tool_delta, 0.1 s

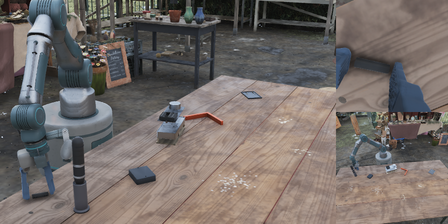R -368 683 1145, 15 99 2, 92 -15 37, 60. Base. Camera 703, 0 34 94, 100 -1 0

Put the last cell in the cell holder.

R500499499500500500492 B500500500
